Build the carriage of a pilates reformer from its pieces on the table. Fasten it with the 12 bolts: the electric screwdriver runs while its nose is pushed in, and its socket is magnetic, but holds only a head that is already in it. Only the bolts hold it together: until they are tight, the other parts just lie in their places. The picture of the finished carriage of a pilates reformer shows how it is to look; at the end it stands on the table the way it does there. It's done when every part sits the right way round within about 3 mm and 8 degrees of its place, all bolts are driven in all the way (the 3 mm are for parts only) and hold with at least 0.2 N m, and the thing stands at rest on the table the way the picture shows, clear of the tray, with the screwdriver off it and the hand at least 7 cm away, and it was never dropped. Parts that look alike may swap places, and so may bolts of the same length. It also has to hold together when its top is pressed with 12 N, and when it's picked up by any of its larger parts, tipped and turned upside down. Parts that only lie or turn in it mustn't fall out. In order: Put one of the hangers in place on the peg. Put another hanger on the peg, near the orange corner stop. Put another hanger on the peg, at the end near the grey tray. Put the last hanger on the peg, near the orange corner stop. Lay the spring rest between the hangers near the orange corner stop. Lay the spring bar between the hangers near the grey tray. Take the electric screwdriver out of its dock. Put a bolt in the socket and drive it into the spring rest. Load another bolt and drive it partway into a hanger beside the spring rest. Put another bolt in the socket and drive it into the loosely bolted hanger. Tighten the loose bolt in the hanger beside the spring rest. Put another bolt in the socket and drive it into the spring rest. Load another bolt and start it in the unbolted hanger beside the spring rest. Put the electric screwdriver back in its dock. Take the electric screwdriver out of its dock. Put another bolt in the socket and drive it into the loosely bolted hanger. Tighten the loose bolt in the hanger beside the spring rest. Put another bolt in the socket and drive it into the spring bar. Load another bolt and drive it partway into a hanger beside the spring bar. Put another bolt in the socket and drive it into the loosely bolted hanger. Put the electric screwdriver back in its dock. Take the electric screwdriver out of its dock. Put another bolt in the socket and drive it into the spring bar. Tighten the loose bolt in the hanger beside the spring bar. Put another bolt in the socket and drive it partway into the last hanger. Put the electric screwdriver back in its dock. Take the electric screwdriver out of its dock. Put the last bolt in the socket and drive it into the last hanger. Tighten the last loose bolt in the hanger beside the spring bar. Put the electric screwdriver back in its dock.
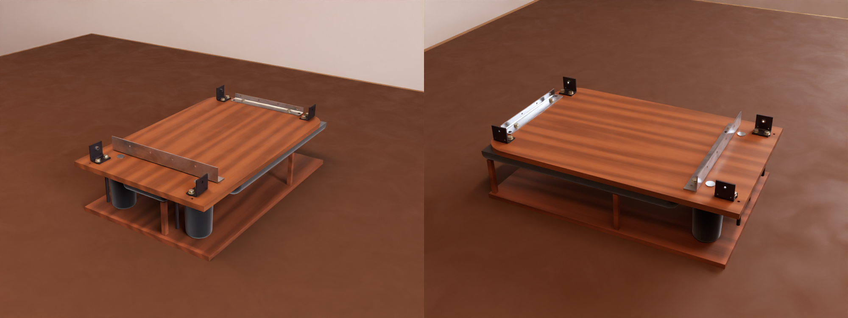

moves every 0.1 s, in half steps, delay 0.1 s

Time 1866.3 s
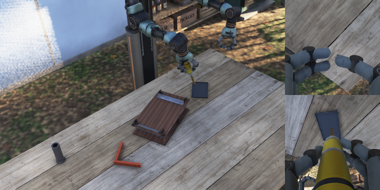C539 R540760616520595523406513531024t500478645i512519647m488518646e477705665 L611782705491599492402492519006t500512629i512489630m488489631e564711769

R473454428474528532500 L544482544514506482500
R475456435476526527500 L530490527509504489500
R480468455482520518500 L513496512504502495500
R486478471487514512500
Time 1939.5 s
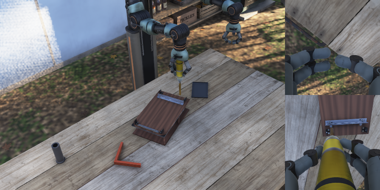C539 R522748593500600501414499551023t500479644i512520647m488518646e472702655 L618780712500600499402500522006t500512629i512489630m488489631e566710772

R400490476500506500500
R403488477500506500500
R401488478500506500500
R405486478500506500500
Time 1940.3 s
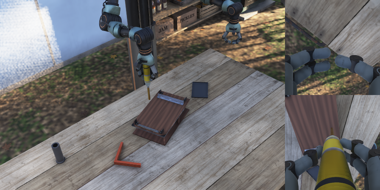C539 R480744582500600501418500558023t500479644i512520647m488518646e431694646 L618780712500600499402500522006t500512629i512489630m488489631e566710771

R403488479500506500500
R405488478499506502500
R408488477499506502500
R406488476500504500500
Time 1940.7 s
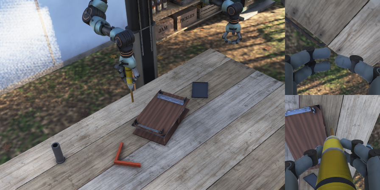C539 R459742577500600501421499561023t500479644i512520647m488518646e414682643 L618779712500600499402500522006t500512629i512489630m488489631e566710771

R404488476500504500500
R401488477500506500500
R403488479500506500500
R409490480499506502500
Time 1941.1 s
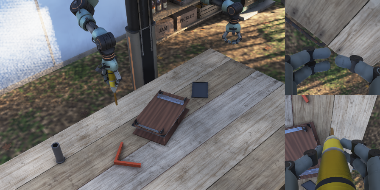C539 R437741571500600501424499564023t500479644i512520647m488518646e403669642 L618780712500600499402500522006t500512629i512489630m488489631e566710771

R414494482
R434498488500502500500
R453498494499502502500
R477498499499502502500
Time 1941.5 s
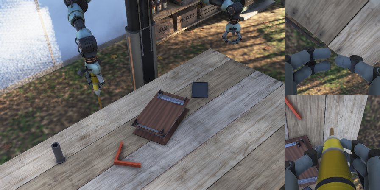C539 R420741567500600502425499567023t500479644i512520647m488518646e400664641 L618779712500600499402500522006t500512629i512489630m488489631e566710771

R493496501
hold
hold
hold
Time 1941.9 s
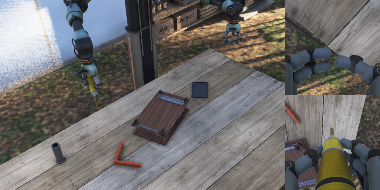C539 R419741566500600501426499567023t500479644i512520647m488518646e401664641 L618779712500600500402500522006t500512629i512489630m488489631e566710771

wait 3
R500494504
B501495500
B502484500
B503472500
L493496495501500498500 B505460500
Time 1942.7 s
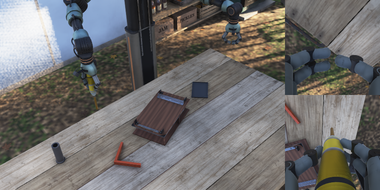C539 R417740564499600501426499567023t500479644i512520647m488518646e396664636 L616780710500600499402500522006t500512629i512489630m488489631e562710767

B506451500
B507443500
B507439499
L500498504 B508437499
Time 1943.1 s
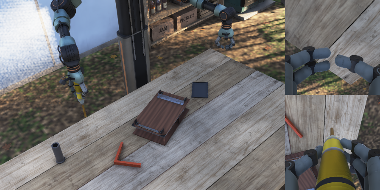C539 R403741550500600501426499567023t500479644i512520647m488518646e385664624 L602780695500600500402501522006t500512629i512489630m488489631e550711754

B508438500
B508441500
B507444500
B506452500
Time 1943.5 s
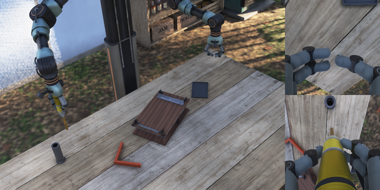C539 R381741527500600502426499567023t500479644i512520647m488518646e361664600 L580779672501600500402501522006t500512629i512489630m488489631e527710730

R503492508498500499500 B505459500
R501492507 B504472500
B502483499
hold
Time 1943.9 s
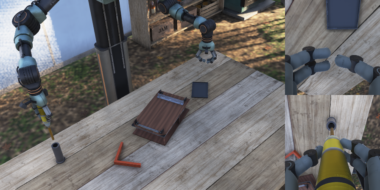C539 R369742515500600501426499567023t500479644i512520647m488518646e351663590 L569779660501600500402501522006t500512629i512489630m488489631e518710720

hold
hold
hold
hold
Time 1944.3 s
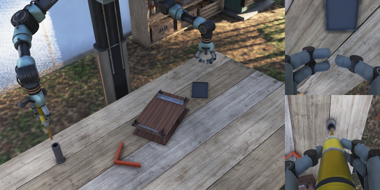C539 R370740517500600501426499567023t500479644i512520647m488518646e351663591 L570780661500600499402500522006t500512629i512489630m488489631e518710720

hold
hold
hold
hold
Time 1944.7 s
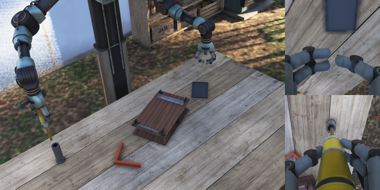C539 R369742515500600501426499567023t500479644i512520647m488518646e351663591 L569779660501600500402501522006t500512629i512489630m488489631e517711720

hold
hold
hold
hold
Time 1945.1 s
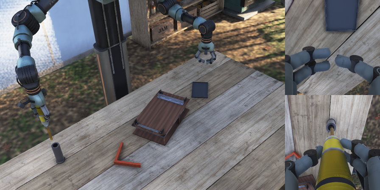C539 R369741516500600501426499567023t500479644i512520647m488518646e351663591 L569780661501600500402501522006t500512629i512489630m488489631e518710720

hold
L501498503
hold
hold
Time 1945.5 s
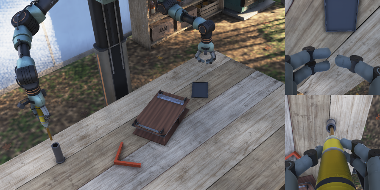C539 R369741516500600501426499567023t500479644i512520647m488518646e351663591 L569779660501600500402501522006t500512629i512489630m488489631e517710720

hold
hold
hold
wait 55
R502504505
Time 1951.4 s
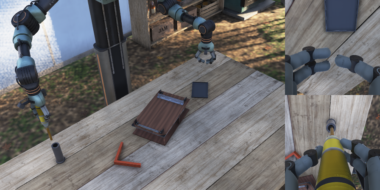C539 R369741516500600501426499567023t500479644i512520647m488518646e351663591 L569779660501600500402501522006t500512629i512489630m488489631e517710720

R507518505
R510526506
R510528506
R507534503
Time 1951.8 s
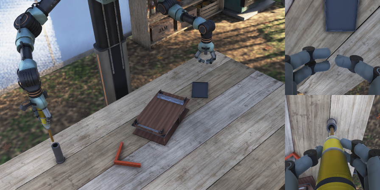C539 R370746516500600501426499567023t500479644i512520647m488518646e354669591 L569779660501600500402501522006t500512629i512489630m488489631e517710720

R501542503
R500548504
R500550504
R501548503
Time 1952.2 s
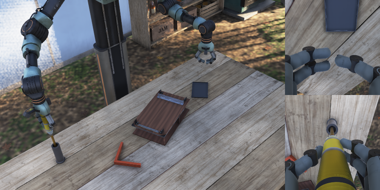C539 R371757516500600501426499567023t500479644i512520647m488518646e361677591 L569779660501600500402501522006t500512629i512489630m488489631e517710720

R500546504
R500538504499500502500
R503530503
R503524503
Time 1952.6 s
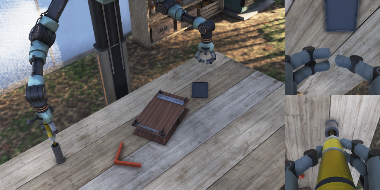C539 R371768516500600502426499567023t500479644i512520647m488518646e368682590 L569779660501600500402501522006t500512629i512489630m488489631e517710720

R502522505500500500500
R500520504
R501518503
R499510502
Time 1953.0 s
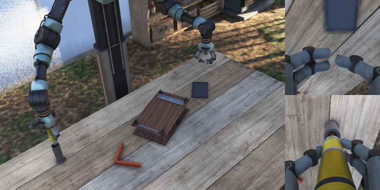C539 R371774516500600502426499567023t500479644i512520647m488518646e373684589 L569779660501600500402501522006t500512629i512489630m488489631e517711720

R501502503
hold
hold
hold
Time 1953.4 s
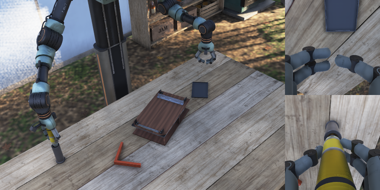C539 R372775516500600502426499567023t500479644i512520647m488518646e374684588 L569779660501600500402501522006t500512629i512489630m488489631e517710720

hold
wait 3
R500498504
R500502504
R501502503
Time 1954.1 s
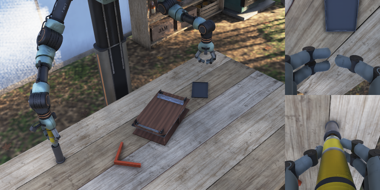C539 R371776516500600501426499567023t500479644i512520647m488518646e374684588 L569779660501600500402501522006t500512629i512489630m488489631e517710720

R501502503
R501502503
R502502505
R502492505
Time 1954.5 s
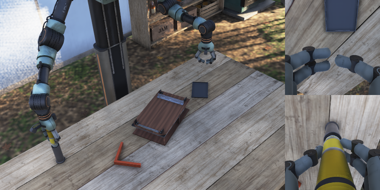C539 R371777516500600501426499567023t500479644i512520647m488518646e376684587 L569779660501600500402501522006t500512629i512489630m488489631e517710720

hold
R501492503
hold
hold
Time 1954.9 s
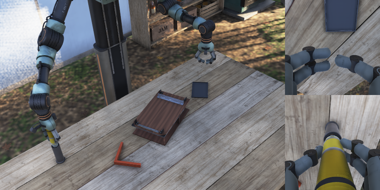C539 R371777516500600502426499567023t500479644i512520647m488518646e376684587 L569779660501600500402501522006t500512629i512489630m488489631e517711720

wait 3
R500496504t500519493i500482494m500485495
Rt500507498i500494498m500495498
Rt500499500i500501500m500501500
Rt500498500i500502500m500502500
Rt500497500i500503500m500503500
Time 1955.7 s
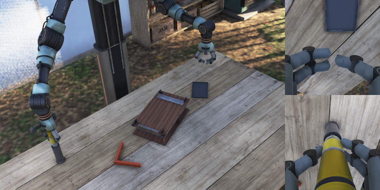C539 R371777516500600501426499567027t500477645i512522647m488520646e376684587 L569779660501600500402501522006t500512629i512489630m488489631e517710720

Rt500497500i500503500m500504500
Rt500490500i500512499m500512500
Rt500492500i500510499
hold
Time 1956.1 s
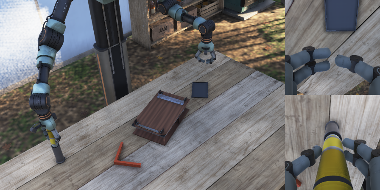C539 R371777516500600502426499567042t500470645i512529647m488528646e375684587 L569779660501600500402501522006t500512629i512489630m488489631e517710720

Ri500502500
hold
hold
R501494503
R501478503
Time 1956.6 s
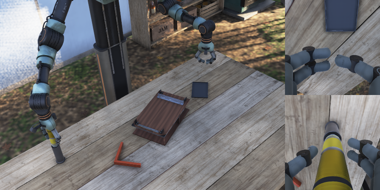C539 R371777516500600502426499567049t500467645i512533646m488533646e375684587 L569779660501600500402501522006t500512629i512489630m488489631e517711720

R499460502
R498444504
R500434504
R500430504
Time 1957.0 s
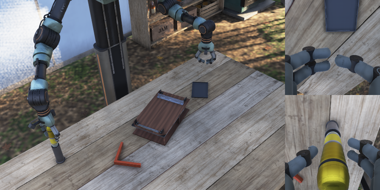C539 R371768516499600501426499567049t500467645i512533646m488533646e366681591 L569779660501600500402501522006t500512629i512489630m488489631e517711720

R501428503
R501430503
R499430502
R501444503
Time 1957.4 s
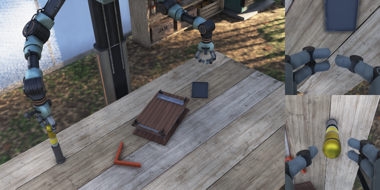C539 R371754516499600501426499567049t500467645i512533646m488533646e358675591 L569779660501600500402501522006t500512629i512489630m488489631e517710720

R501458503
R500478504
hold
hold
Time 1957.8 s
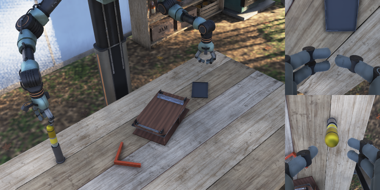C539 R371745516500600502426499567049t500467645i512533646m488533646e354668591 L569779660501600500402501522006t500512629i512489630m488489631e517711720

R499496502
hold
hold
hold
hold
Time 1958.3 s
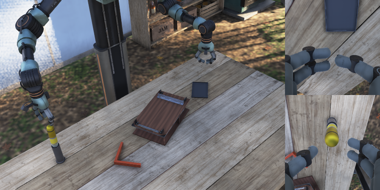C539 R371745516500600502426499567049t500467645i512533646m488533646e354668591 L569779660501600500402501522006t500512629i512489630m488489631e517710720

hold
hold
hold
hold
